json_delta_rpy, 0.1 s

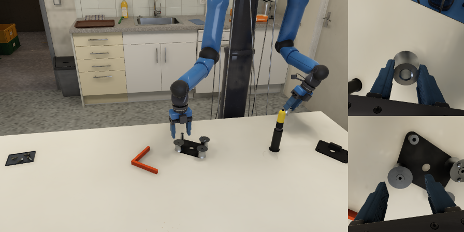R 396 -451 92, 0 4 -100, -13 99 4, 62. L 285 141 122, -17 -41 -89, -31 88 -35, 39. Base. Camera 1472 -666 802, -86 15 -49, 16 99 1

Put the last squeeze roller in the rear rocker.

{"right": {"position": {"x": -2.4, "y": 17.0, "z": 5.7}, "rotation": {"roll": 3.6, "pitch": 0.2, "yaw": -0.3}, "grip": 0.77}, "left": {"position": {"x": 2.3, "y": -7.2, "z": 2.0}, "rotation": {"roll": -3.9, "pitch": 0.1, "yaw": -1.1}, "grip": 0.01}}
